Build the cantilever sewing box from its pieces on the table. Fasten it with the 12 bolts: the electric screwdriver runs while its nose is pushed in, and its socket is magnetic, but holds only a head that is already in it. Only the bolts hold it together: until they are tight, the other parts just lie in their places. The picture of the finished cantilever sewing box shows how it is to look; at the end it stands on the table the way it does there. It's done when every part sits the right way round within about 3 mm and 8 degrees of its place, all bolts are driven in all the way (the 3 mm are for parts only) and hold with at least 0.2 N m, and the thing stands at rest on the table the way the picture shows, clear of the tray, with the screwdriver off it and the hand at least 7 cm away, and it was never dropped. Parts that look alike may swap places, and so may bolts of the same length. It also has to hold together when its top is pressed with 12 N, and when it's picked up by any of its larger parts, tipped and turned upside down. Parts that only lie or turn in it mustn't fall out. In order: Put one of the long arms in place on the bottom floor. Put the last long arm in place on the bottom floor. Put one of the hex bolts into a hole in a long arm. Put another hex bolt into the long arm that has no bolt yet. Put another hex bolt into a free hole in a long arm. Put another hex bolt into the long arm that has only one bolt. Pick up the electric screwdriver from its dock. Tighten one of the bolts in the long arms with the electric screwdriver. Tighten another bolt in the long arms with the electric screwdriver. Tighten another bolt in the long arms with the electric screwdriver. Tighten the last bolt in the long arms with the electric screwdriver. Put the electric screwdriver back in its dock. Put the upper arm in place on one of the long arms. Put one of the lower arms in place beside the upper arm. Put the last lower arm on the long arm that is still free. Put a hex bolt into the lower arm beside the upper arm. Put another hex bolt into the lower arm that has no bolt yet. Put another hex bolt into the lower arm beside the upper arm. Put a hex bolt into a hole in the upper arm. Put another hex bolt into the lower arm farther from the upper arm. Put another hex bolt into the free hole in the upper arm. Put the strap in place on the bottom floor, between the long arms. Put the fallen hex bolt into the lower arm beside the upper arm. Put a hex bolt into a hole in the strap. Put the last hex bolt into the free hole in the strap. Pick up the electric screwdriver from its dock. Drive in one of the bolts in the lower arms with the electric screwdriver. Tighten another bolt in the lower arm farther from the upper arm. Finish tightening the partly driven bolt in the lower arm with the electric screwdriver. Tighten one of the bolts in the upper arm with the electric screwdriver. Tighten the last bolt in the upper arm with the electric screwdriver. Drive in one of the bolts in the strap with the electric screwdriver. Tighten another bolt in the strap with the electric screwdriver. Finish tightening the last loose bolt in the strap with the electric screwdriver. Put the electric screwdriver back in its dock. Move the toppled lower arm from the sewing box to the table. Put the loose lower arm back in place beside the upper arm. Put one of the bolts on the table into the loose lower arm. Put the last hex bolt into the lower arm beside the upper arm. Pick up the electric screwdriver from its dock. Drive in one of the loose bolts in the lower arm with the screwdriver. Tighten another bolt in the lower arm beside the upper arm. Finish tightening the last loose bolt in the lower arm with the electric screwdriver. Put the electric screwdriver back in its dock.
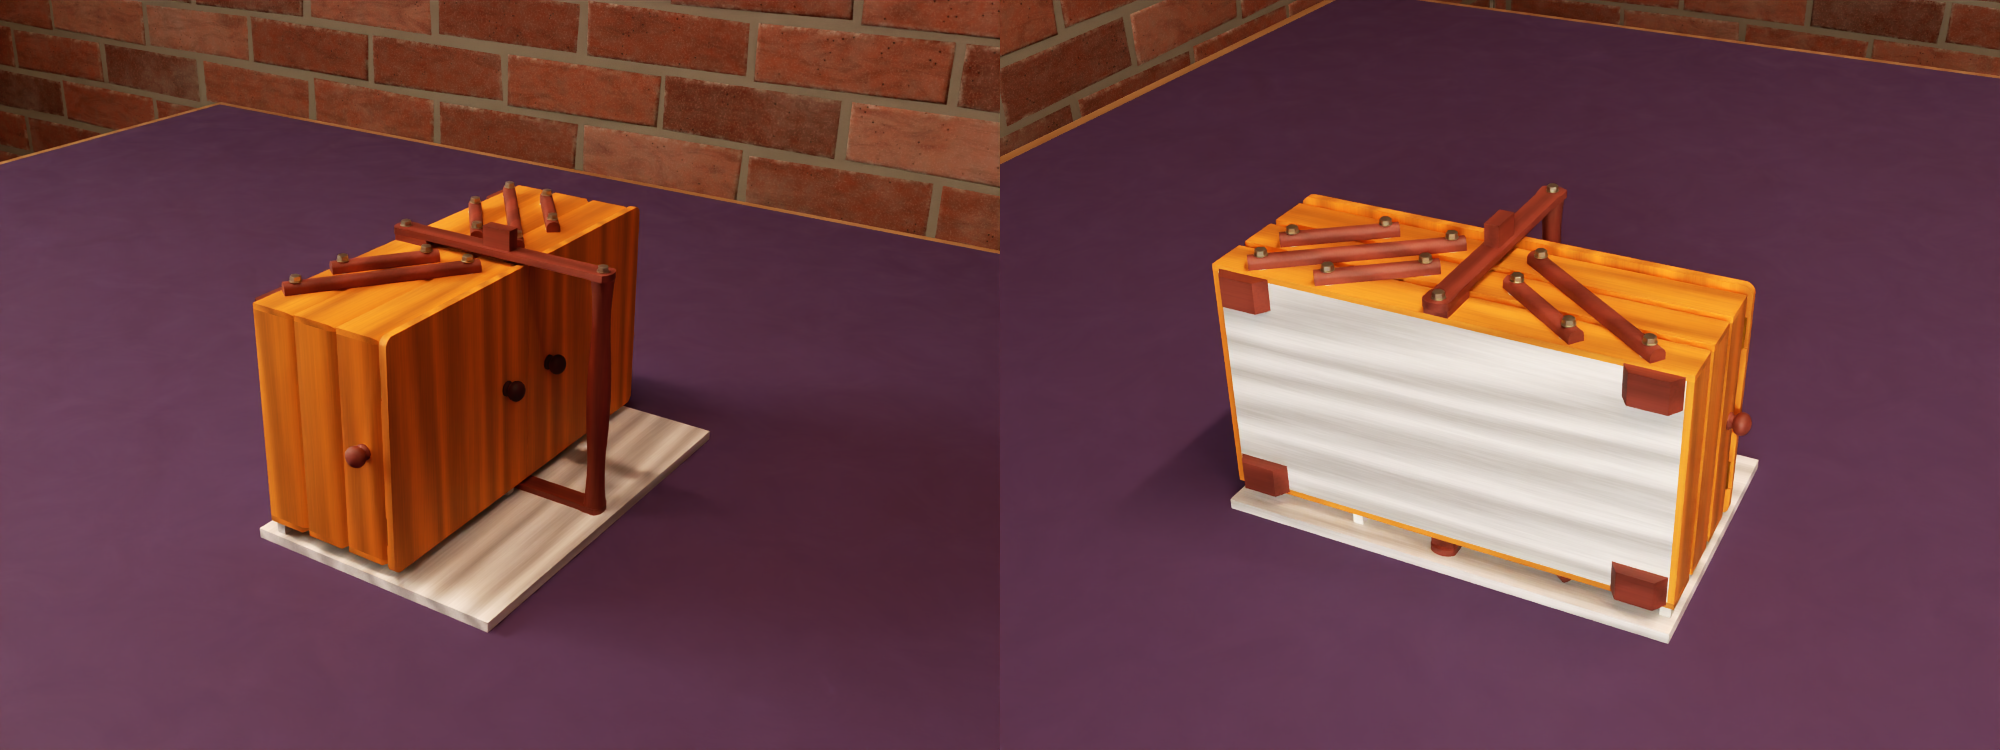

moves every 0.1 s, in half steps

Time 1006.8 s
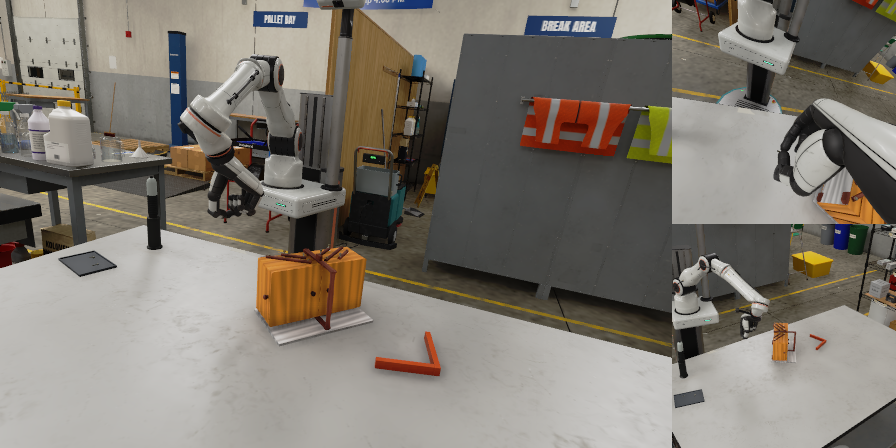C517 R434575494474596507566513574000t524556655i526577657m509562601r486558590l470556581e444479559

R470494505497524497500
R458500504495532497500
R453508504495536497500
R451512506495536497500
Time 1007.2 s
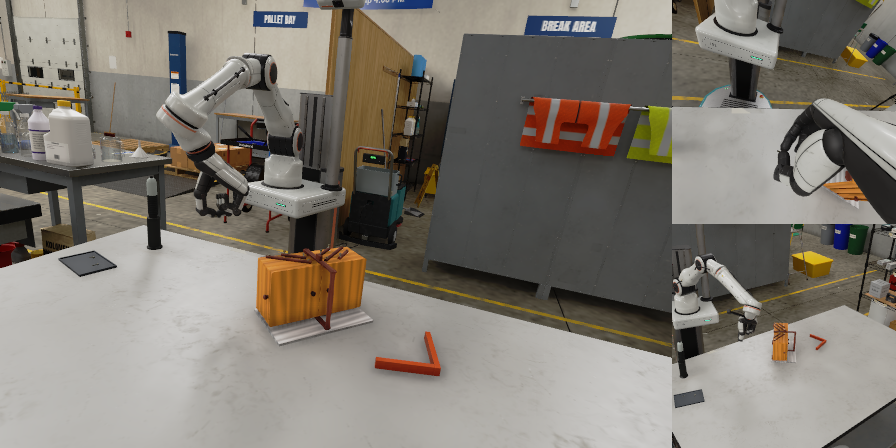C517 R426576494478597510581513557000t524556655i526577657m509562601r486558590l470556581e437478560

R449514505495536497500
R451514506495536497500
R450514508497536497500
R450514508497536497500
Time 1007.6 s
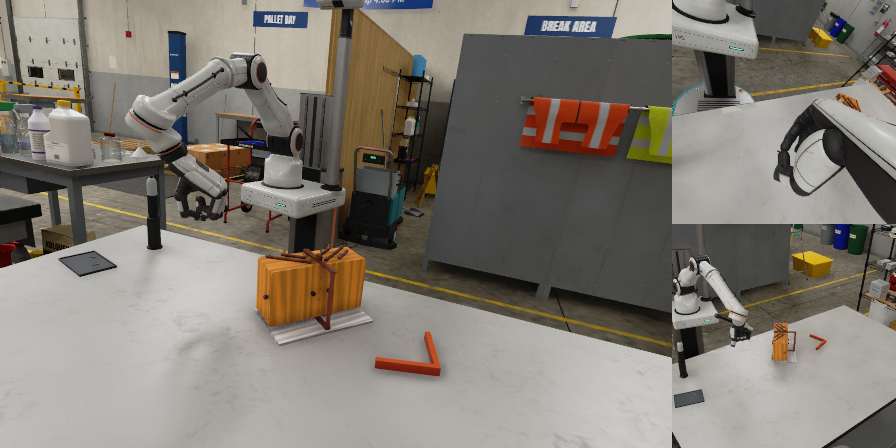C517 R416579495482598512593512535000t524556655i526577657m509562601r486558590l470556581e429479563

R450514508495536497500
R450516508495536497500
R448516509497536497500
R448518509497536497500
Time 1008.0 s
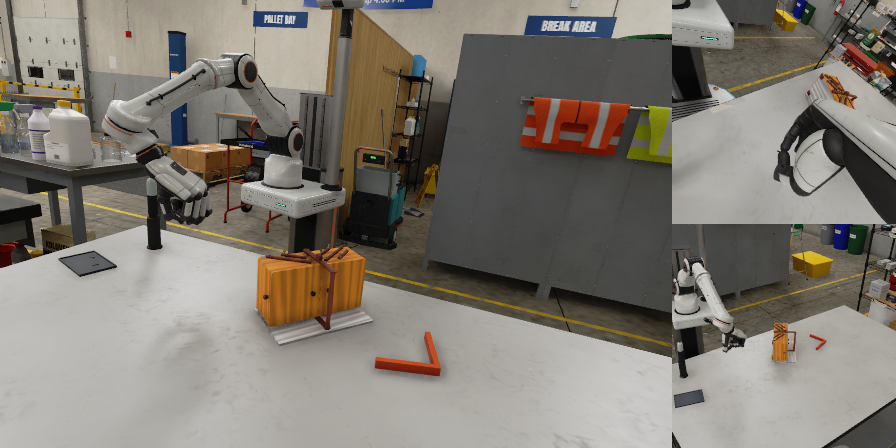C517 R404584496490598515599510504000t524556655i526577657m509562601r486558590l470556581e420479566

R450518508496536499500
R450518508496536499500
R449518507496536499500
R449516507496538499500
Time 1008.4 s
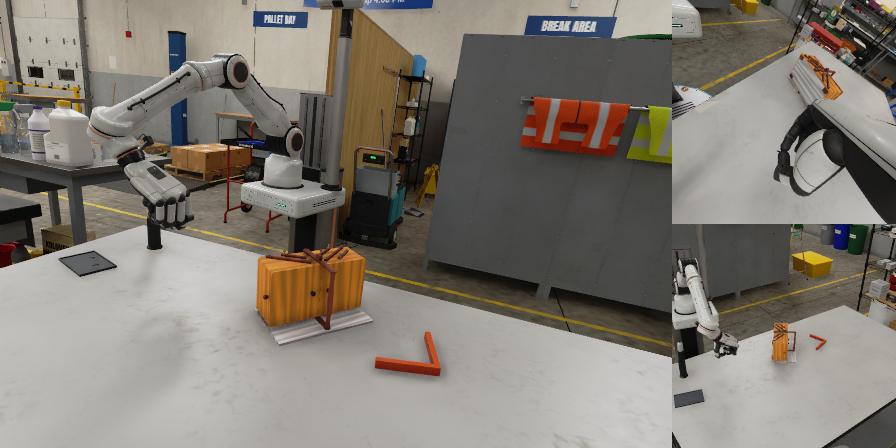C517 R395588497495599515597508479000t524556655i526577657m509562601r486558590l470556581e413480569

R451516506497538497500
R451516506497536497500
R449518507498536499500
R449518507498536499500
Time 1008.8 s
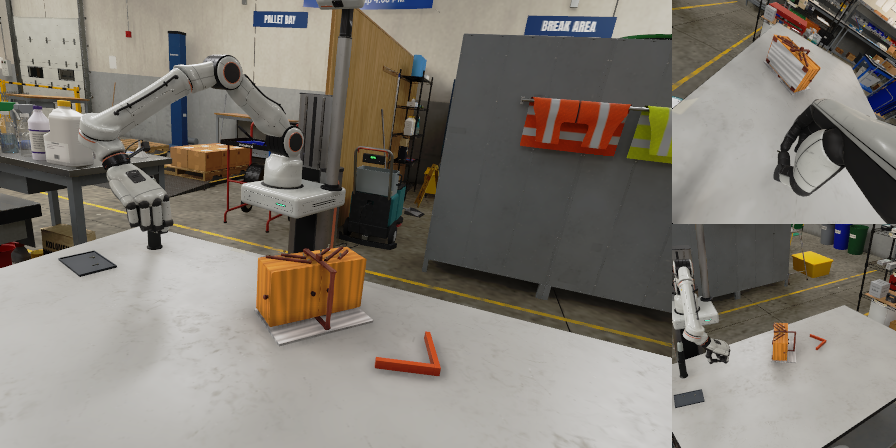C517 R382593498503599515586505449000t524556655i526577657m509562601r486558590l470556581e407481573

R449518507499536498500
R450518508499536498500
R450516510499536498500
R450514510498536499500
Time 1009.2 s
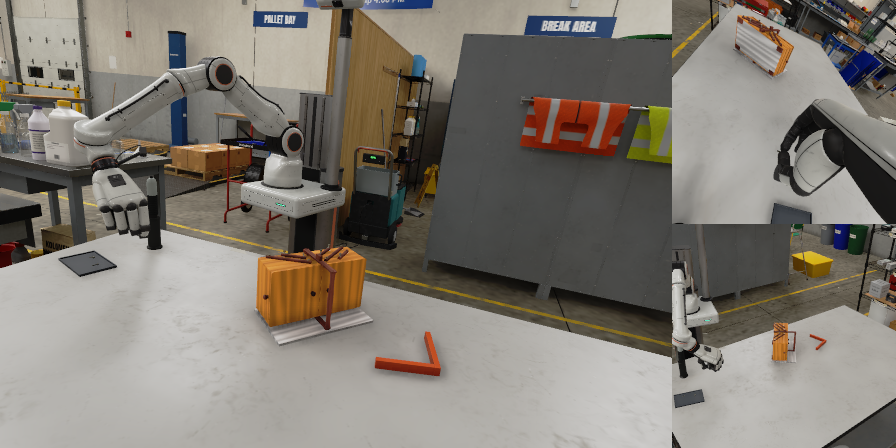C517 R371597499510599513568503427000t524556655i526577657m509562601r486558590l470556581e401482577

R449516507500536500500
R447516507501538498500
R445518506499538498500
R444518508499536498500
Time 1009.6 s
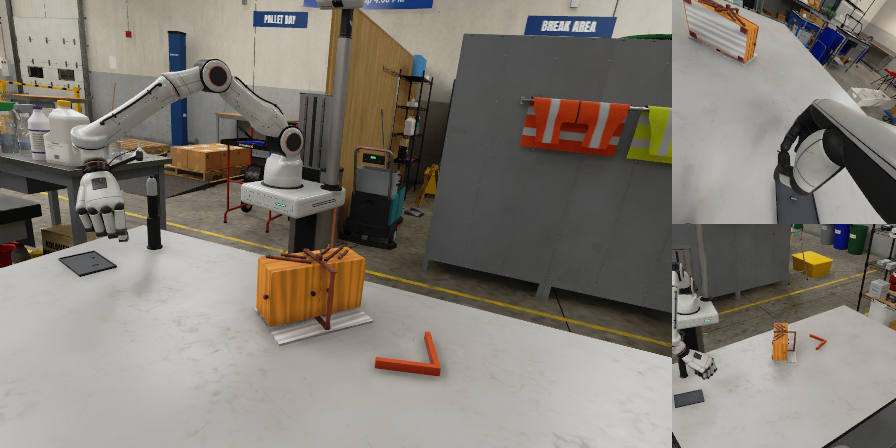C517 R359601501516598510544502410000t524556655i526577657m509562601r486558590l470556581e396484580

R446518511501536498500
R446518511501536498500
R446520511501536498500
R444524510501536498500
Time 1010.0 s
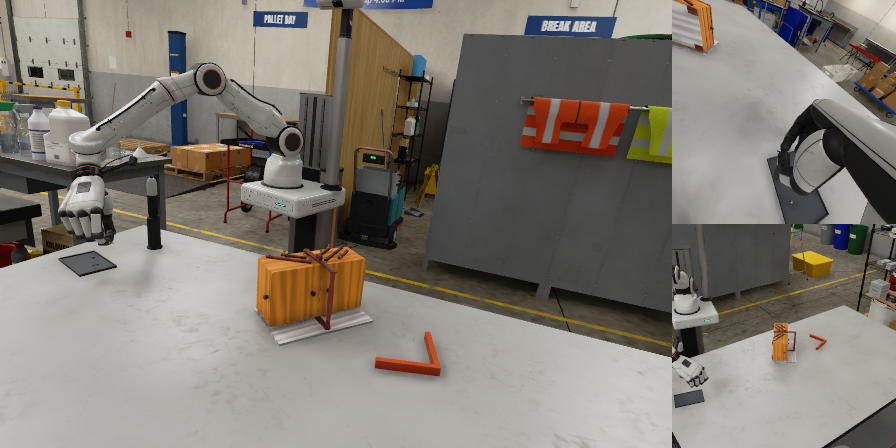C517 R349605502521598506521502402000t524556655i526577657m509562601r486558590l470556581e392487583

R444524510499536498500
R449528512498534499500
R455532513500528500500
R476530506500516500500
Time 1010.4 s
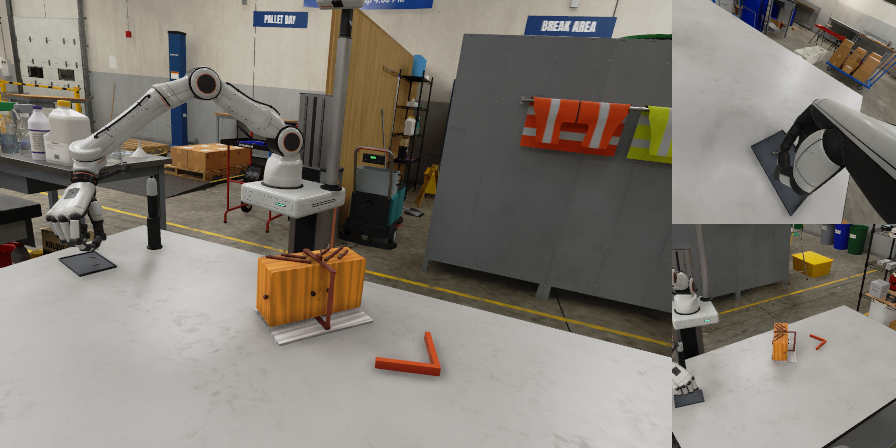C517 R336612505525597500493502400000t524556655i526577657m509562601r486558590l470556581e387491585

R491528502499508502500
R500516500
hold
hold
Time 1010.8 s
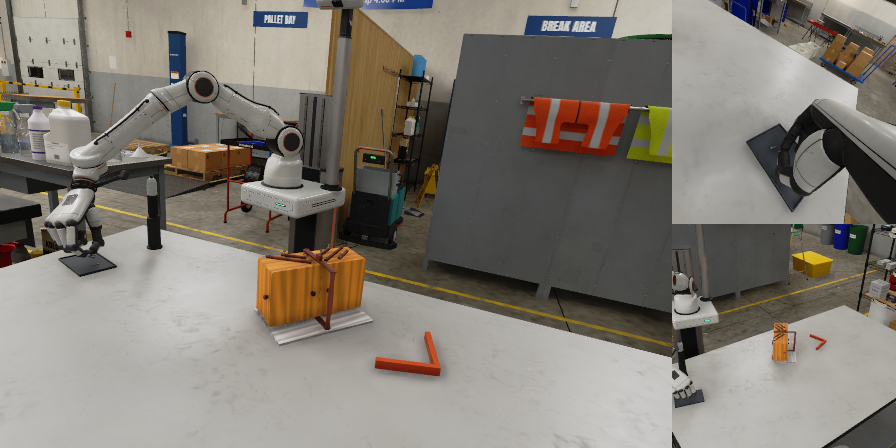C517 R334616505524597499489502401000t524556655i526577657m509562601r486558590l470556581e386493585

hold
hold
hold
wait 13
R499502504
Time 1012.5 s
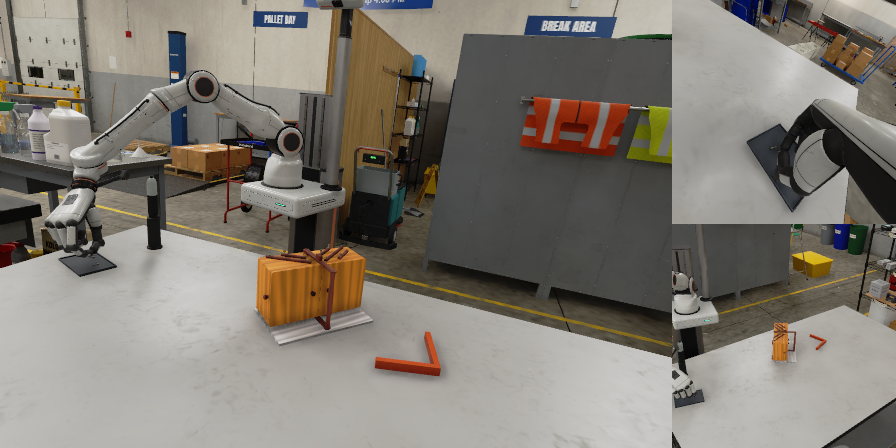C517 R334616505524597499489502401000t524556655i526577657m509562601r486558590l470556581e386493585

R494510507
R494516509
R497516505
R499508502
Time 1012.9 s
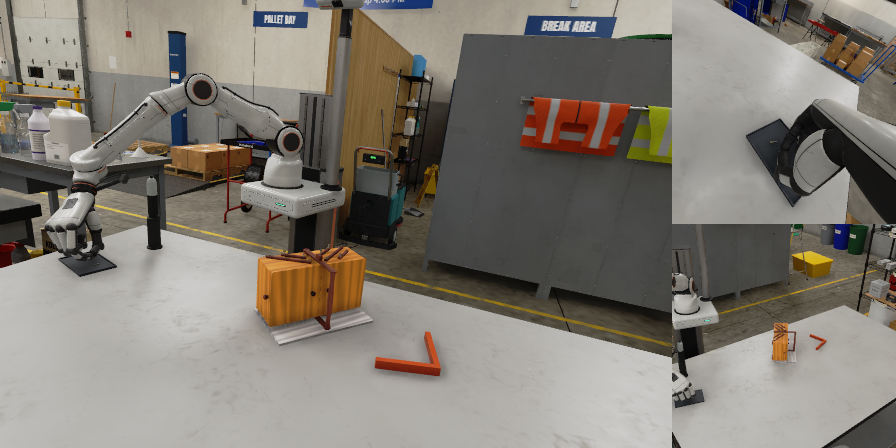C517 R333620506524597499489502401000t524556655i526577657m509562601r486558590l470556581e385495585

R502502501
hold
hold
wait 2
R502502501
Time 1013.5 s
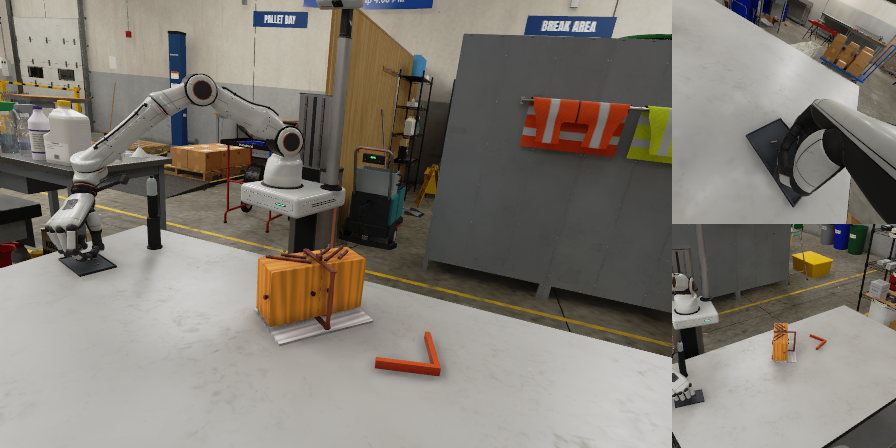C517 R333620506524597499489502401000t524556655i526577657m509562601r486558590l470556581e385495585

R500504500
R500506500
R500508500
hold
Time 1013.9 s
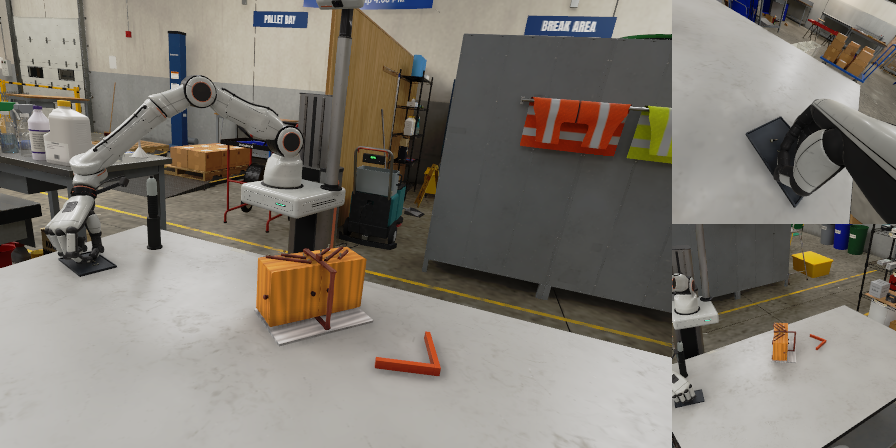C517 R333622506524597499489502401000t524556655i526577657m509562601r486558590l470556581e384497585

R500500500
hold
R502498501
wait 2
Rt500501500i500499500
Rt500499500i500499500
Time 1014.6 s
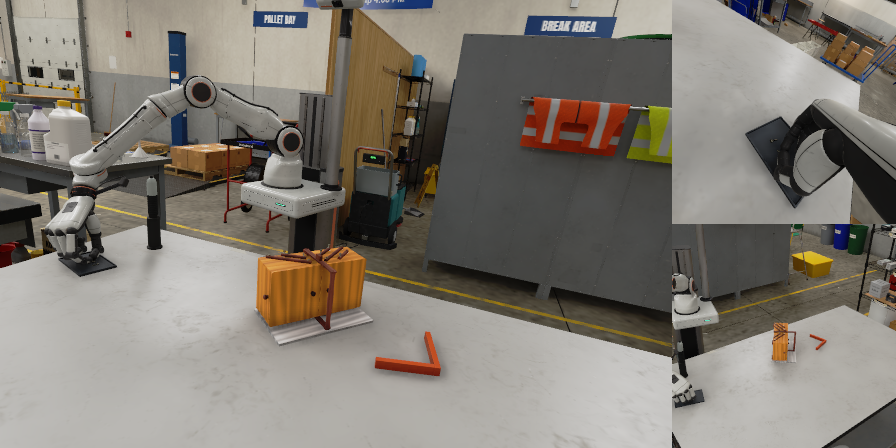C517 R333622505524597499489502401000t524556655i526577657m509562601r486558590l470556581e384497585

Ri500501500
Rt500498500i500502500
Rt500497500i499504500
Rt500498500i499504500m500500502r500500502l500500502
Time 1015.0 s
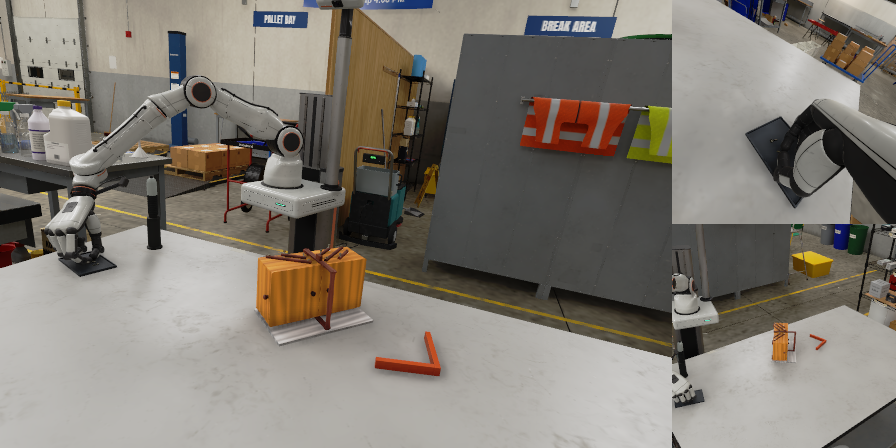C517 R333622505524597499489502401000t524554655i526578657m509562601r486558590l470556581e384497585

Rm500500503r500500503
Rm500500503l500500502
R502496501m500500503r500500502l500499502
R502490501
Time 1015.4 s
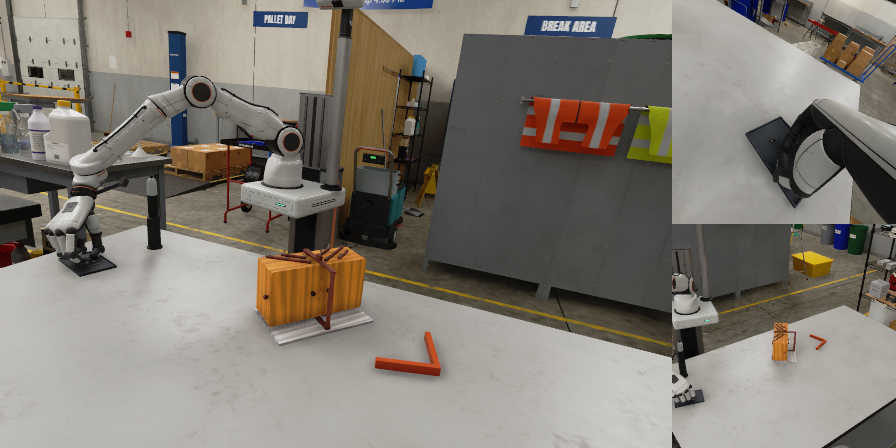C517 R333622505524597499489502401000t524552655i526582657m509561604r486558593l470556583e384497585

R498486501i500499500
R489484503
R482488506
R480492505
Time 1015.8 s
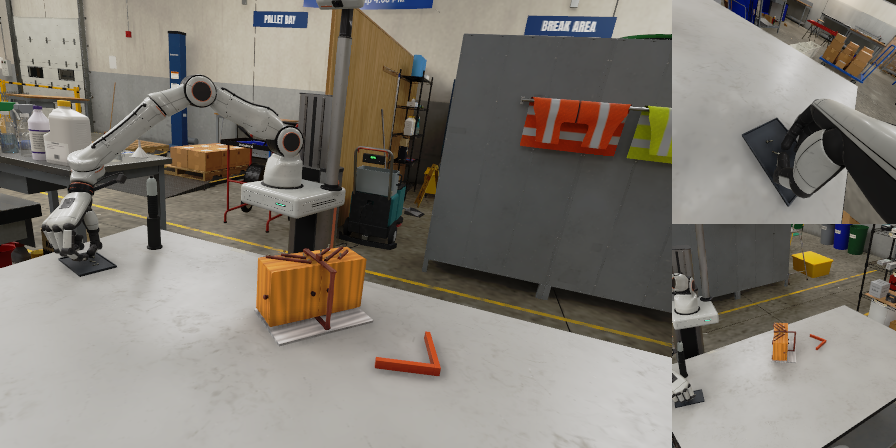C517 R331619506524597499489501401000t524552655i526581657m509561605r486558593l470555584e384497585

R484496504
R493498502
R499498502
hold
hold
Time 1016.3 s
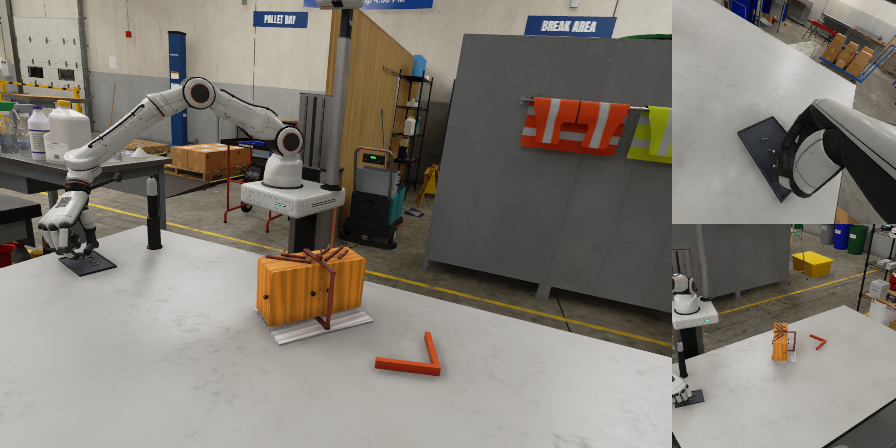C517 R328619506524597499489502401000t524552655i526581657m509561605r486558593l470555584e383498586

hold
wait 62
R504498501502500501500
R513500497508500500500
R522502495513498497500
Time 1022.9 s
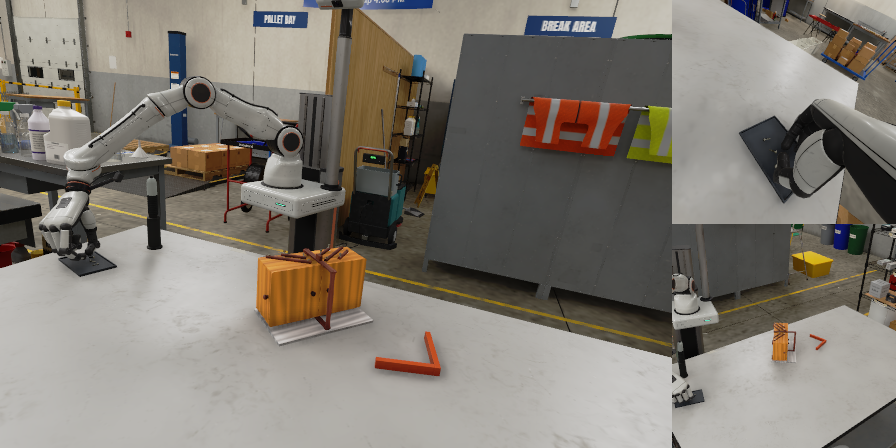C517 R330619506524597503489506401000t524552655i526581657m509561605r486558593l470555584e384498585

R522508493513498497500
R516512496513498499500
R509512498
R504508501
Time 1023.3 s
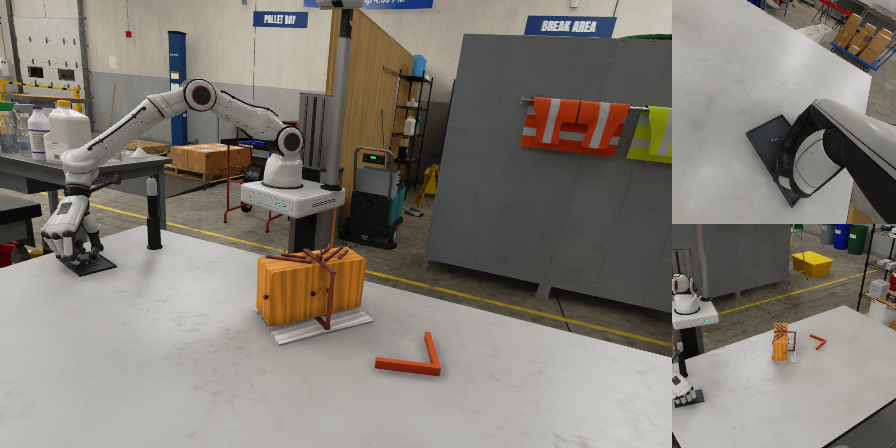C517 R332622505525596510491513401000t524552655i526581657m509561605r486558593l470555584e385499582

hold
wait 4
Rt500503500i500497500
Rt501505500i501495500
hold
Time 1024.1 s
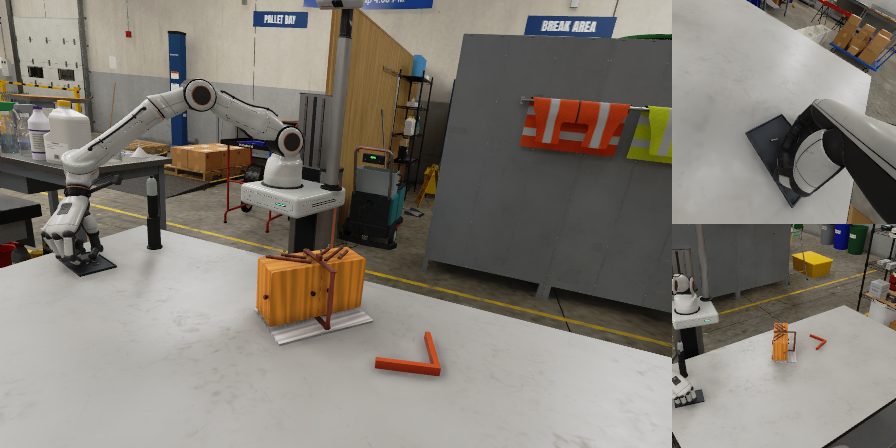C517 R332622505525596510491513401000t524554655i526579657m509561605r486558593l470555584e385500582

R502500501t500504500i500496500
Rt500501499i500499499m499501499
Rm500501498r500500498l500501498
Rm500500497r500500497
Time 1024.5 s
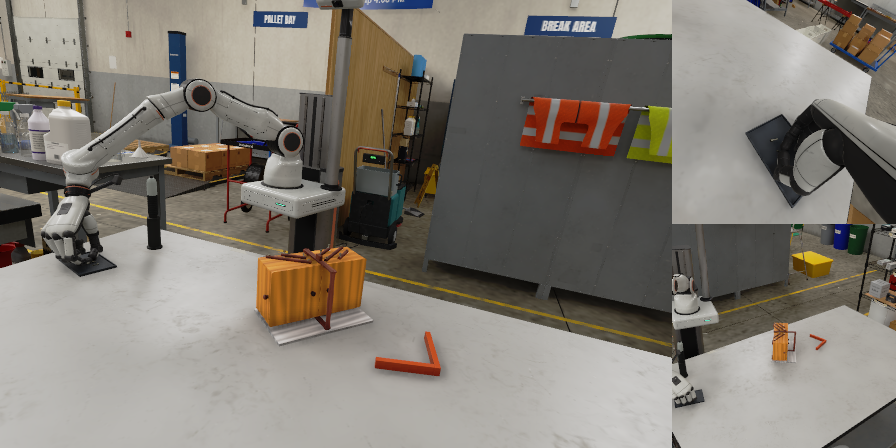C517 R332622505525596510491513401000t524556655i526577656m509562604r486558593l470555584e385500582

R501494502m500500497l500501497
R501490502r500500498
R502486501
R502486501m500500499
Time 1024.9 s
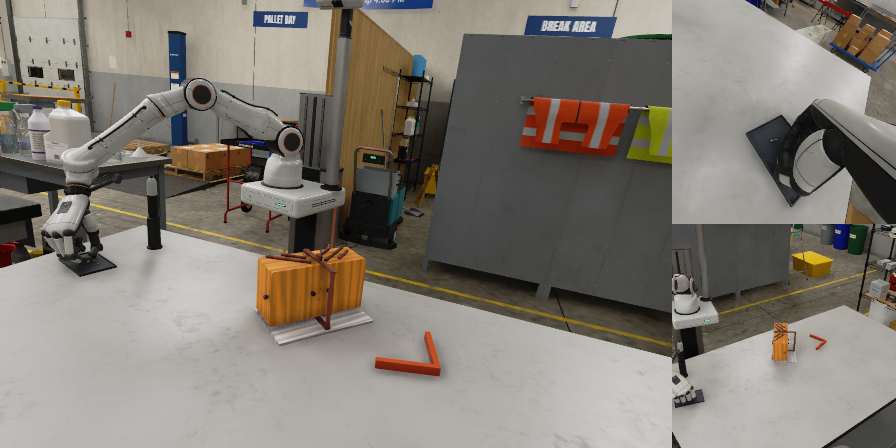C517 R332621506525596510491513401000t524556655i526577656m509562601r486558590l470556581e385499582

R502486501
R500488500
R500490500
hold
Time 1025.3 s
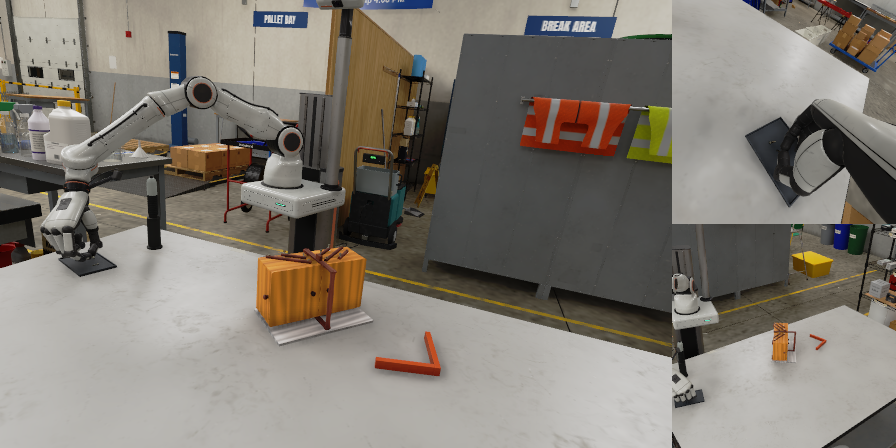C517 R332619505525596510491513401000t524556655i526577656m509562601r486558590l470556581e385497582

hold
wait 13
R508494500500498500500
R517484496500492500500
R531476492499484502500
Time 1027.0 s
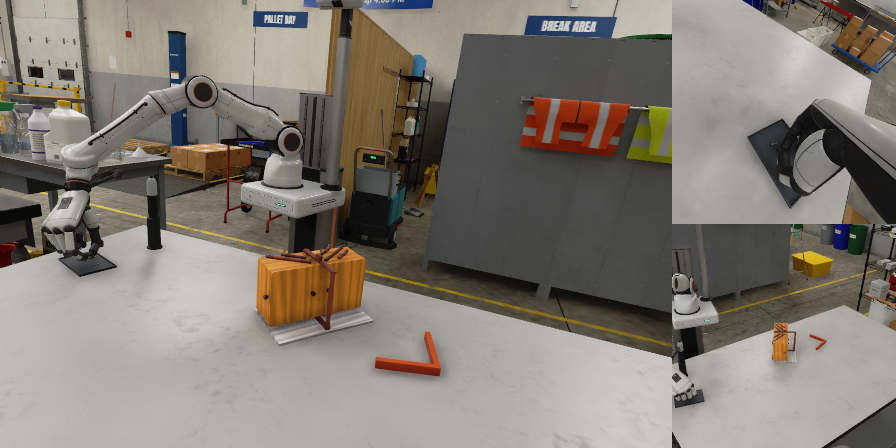C517 R334617505525596511493513401000t524556655i526577656m509562601r486558590l470556581e386496582

R546470489498478501500
R559472486498474499500
R573472482496470499500
R579474481496466499500
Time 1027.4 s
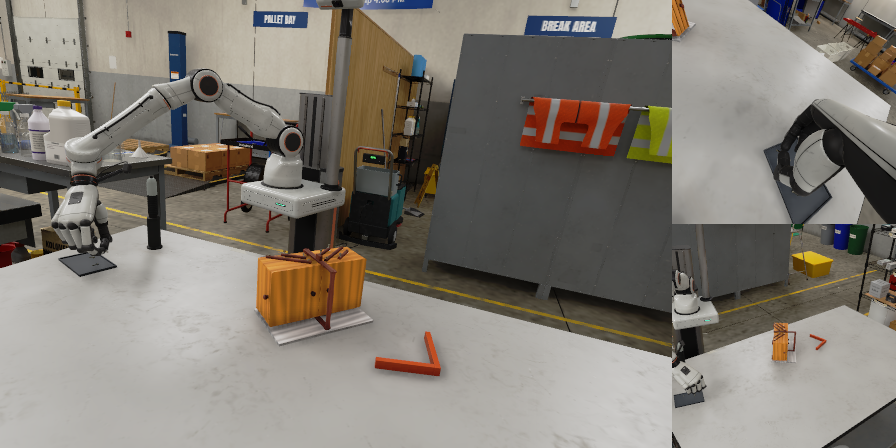C517 R346612502522597513513511401000t524556655i526577656m509562601r486558590l470556581e391491580

R582472480495464497500
R584470480495464497500
R587470481493464496500
R592468480491462496500
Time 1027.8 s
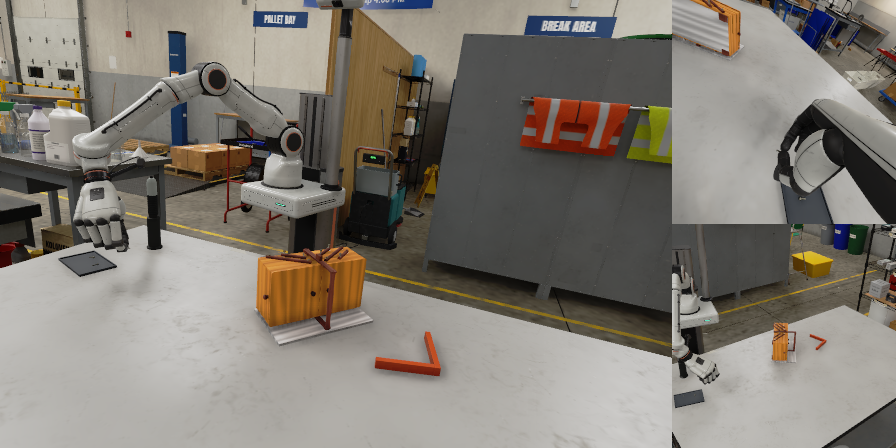C517 R365605497518597514539506408000t524556655i526577656m509562601r486558590l470556581e398486577

R589468482491464494500
R591468484491464494500
R591468484491464494500
R591468484489466493500
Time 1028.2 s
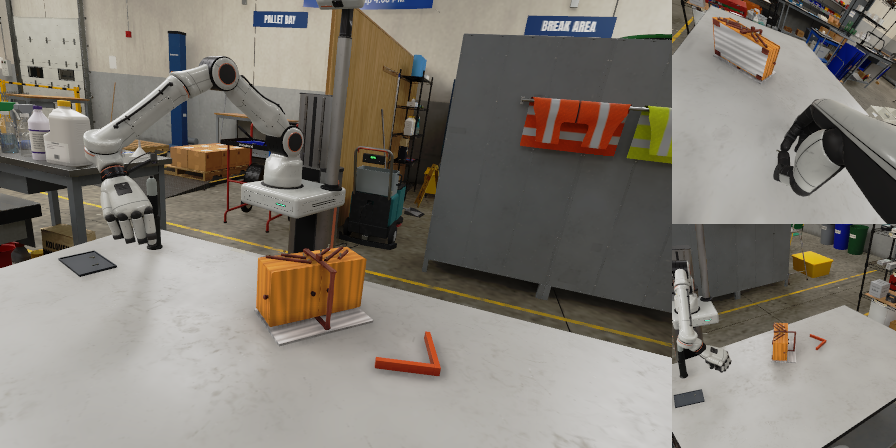C517 R385599493517598512563499423000t524556655i526577656m509562601r486558590l470556581e405481574

R591468484489466493500
R590470486489466493500
R590470486487464495500
R588470488487466495500
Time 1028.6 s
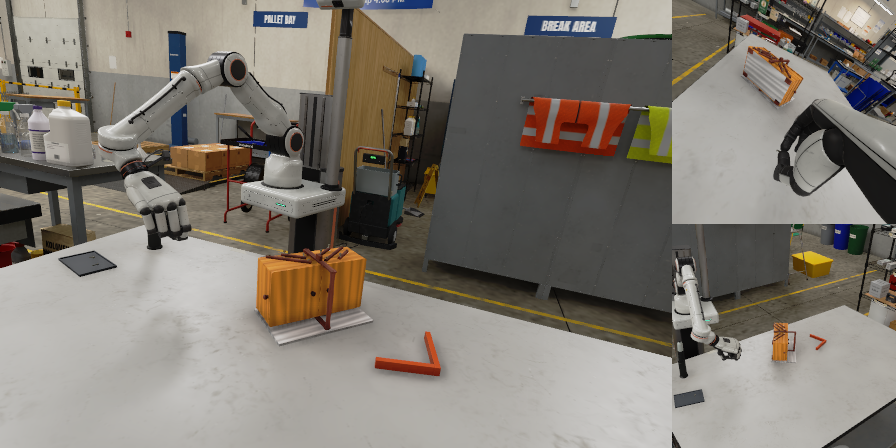C517 R404592489516598507581491443000t524556655i526577656m509562601r486558590l470556581e413478571

R588470488487466493500
R588470488486466492500
R586470487485466494500
R586470487485466494500
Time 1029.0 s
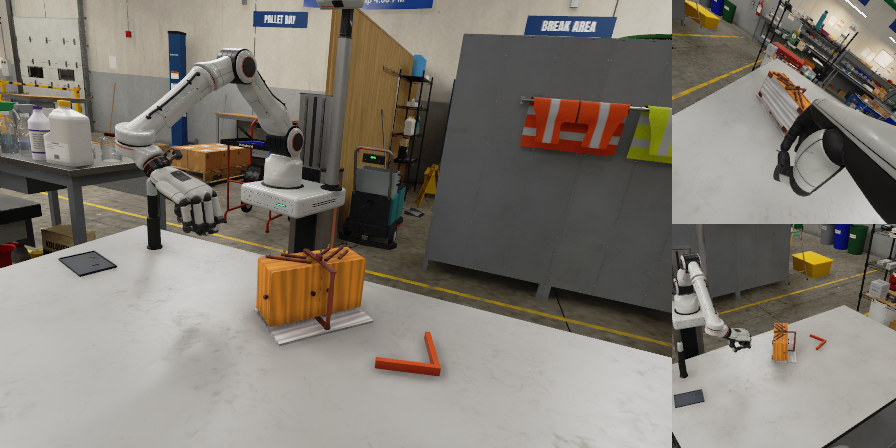C517 R424586486518598501593483467000t524556655i526577656m509562601r486558590l470556581e421475569

R585472485485466494500
R585474485485468494500
R586476485485468496500
R588480486485468496500
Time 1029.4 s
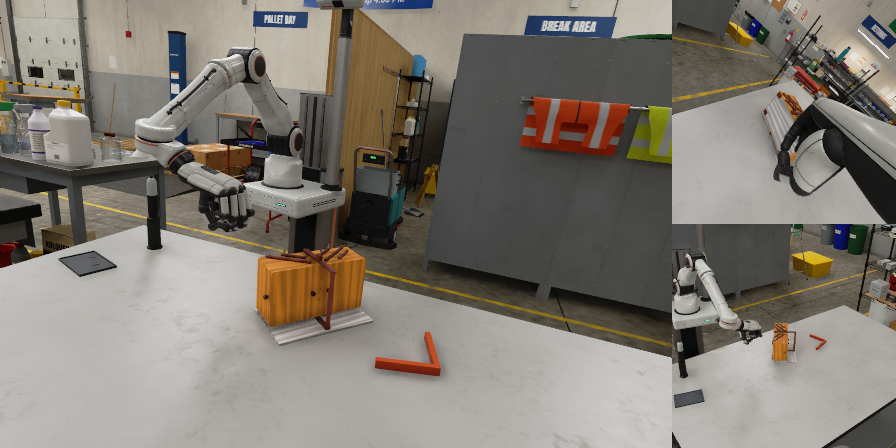C517 R443580482521598494598479494000t524556655i526577656m509562601r486558590l470556581e429474567

R586482485485468496500
R586484487482466497500
R588482488482466497500
R587484490482468497500
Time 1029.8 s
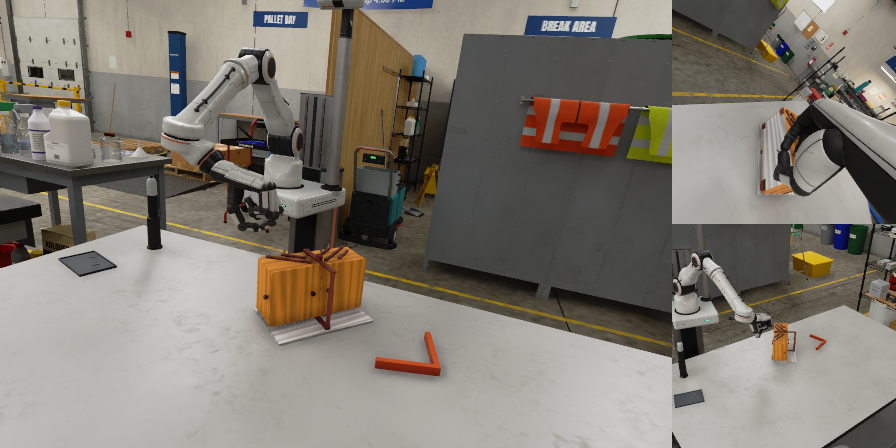C517 R462576478524596488595479522000t524556655i526577656m509562601r486558590l470556581e437475564

R587488490482468497500
R589492490482468497500
R589492490482470497500
R589492492482470497500
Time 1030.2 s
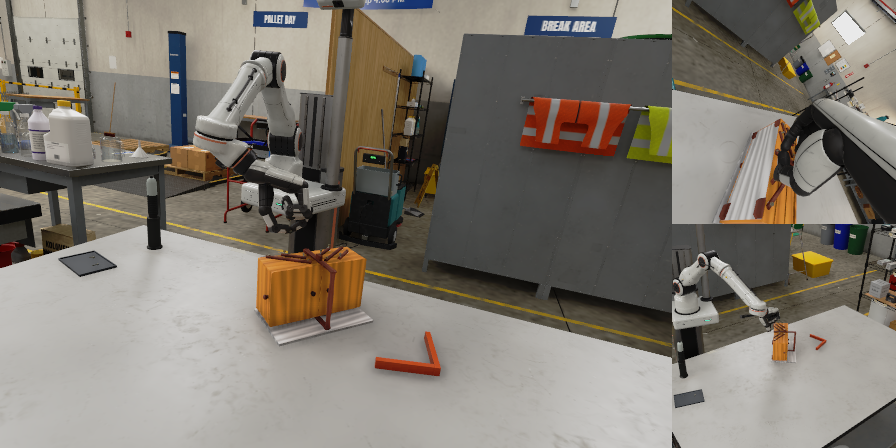C517 R480575475528594482588483544000t524556655i526577656m509562601r486558590l470556581e446476561

R588492496480468499500
R585494497480468499500
R582498501482470499500
R576502501484472500500
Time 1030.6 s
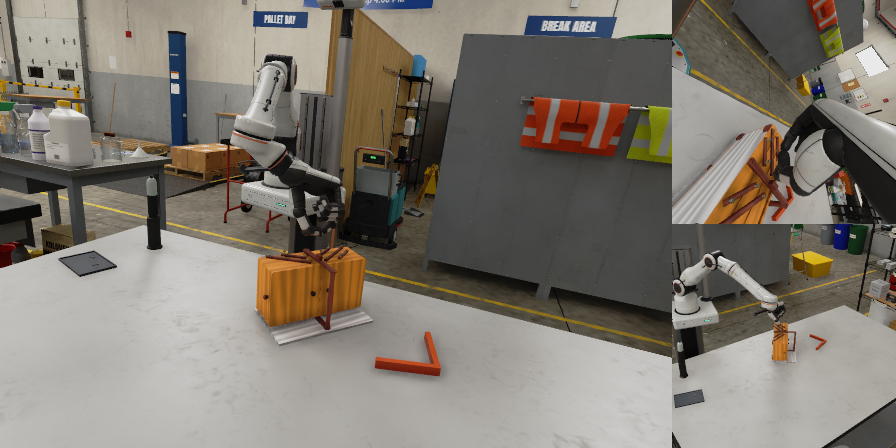C517 R500574474533591476575491566000t524556655i526577656m509562601r486558590l470556581e455478559

R566504501484476500500
R553508501486480498500
R539514502490486499500
R522514502494490498500
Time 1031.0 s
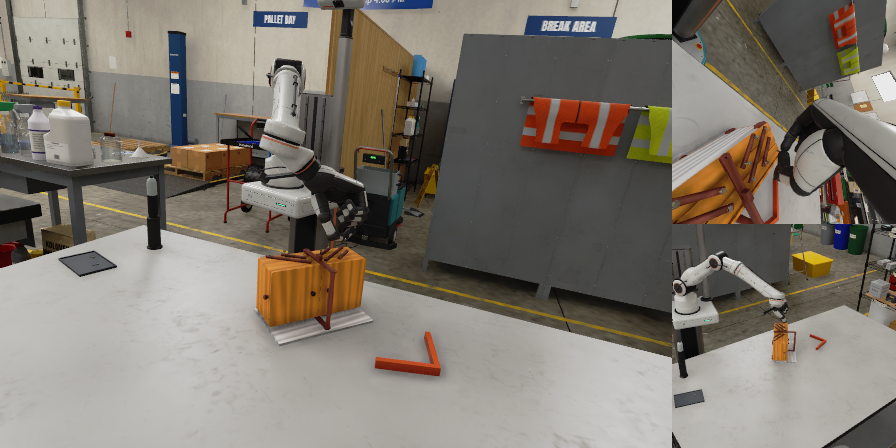C517 R514576473537588472561500579000t524556655i526577656m509562601r486558590l470556581e461481558

R510514503
R503512505498500499500
hold
hold
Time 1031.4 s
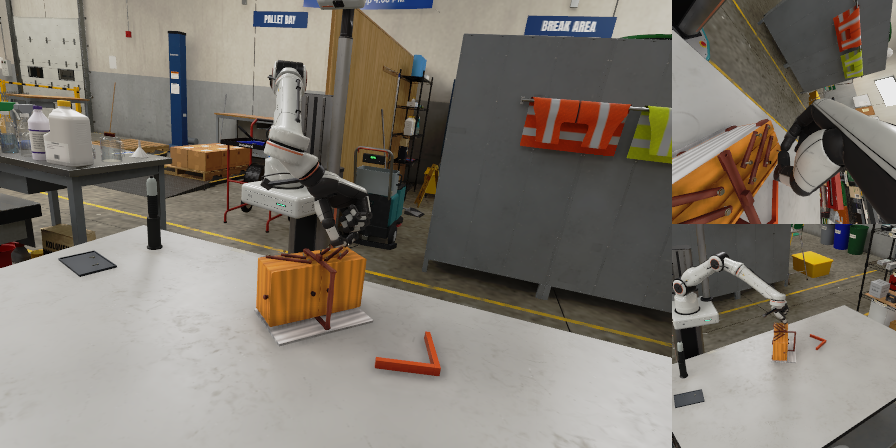C517 R516579473538588471559501580000t524556655i526577656m509562601r486558590l470556581e462482557

hold
R498498501
hold
R499498502
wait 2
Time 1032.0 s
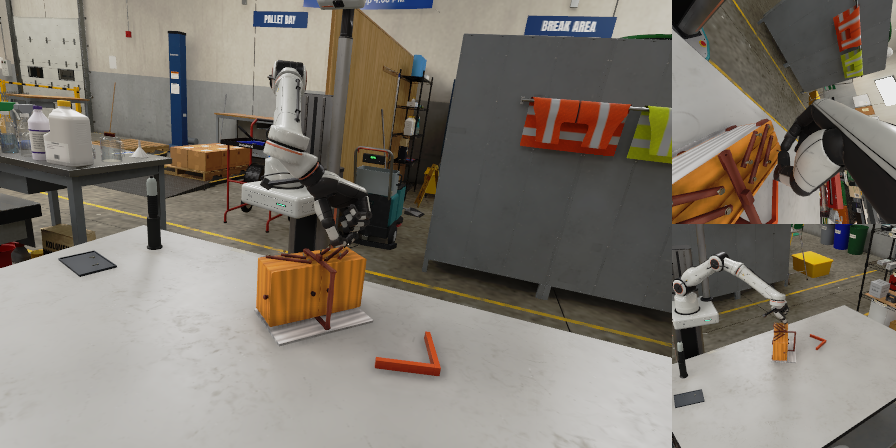C517 R516579473538588471560500580000t524556655i526577656m509562601r486558590l470556581e462482557

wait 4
R499498504
R501500513
R503502521
R504504526
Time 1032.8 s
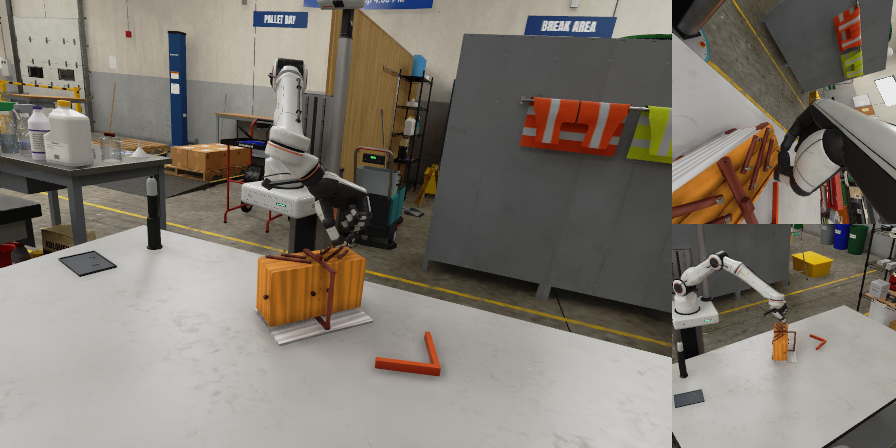C517 R516580476538588471560501580000t524556655i526577656m509562601r486558590l470556581e462480558

R504506524
R502508517
R501508511
R500504506
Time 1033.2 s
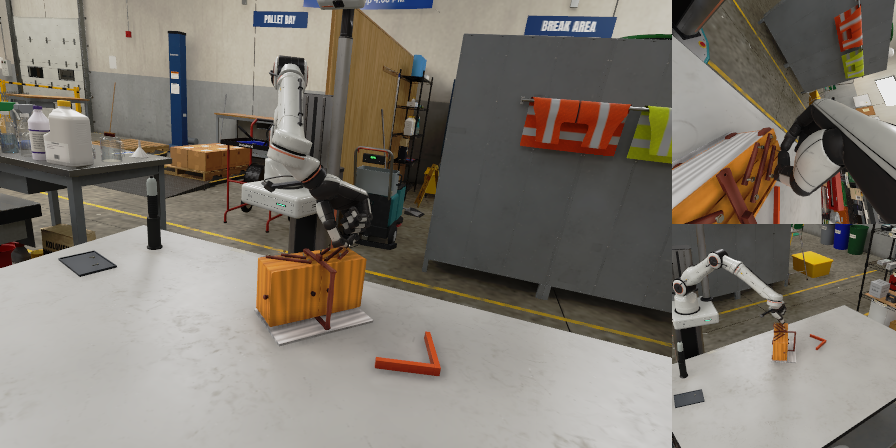C517 R517582479538588471560501580000t524556655i526577656m509562601r486558590l470556581e462478560

R498502506
hold
hold
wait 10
R501498502
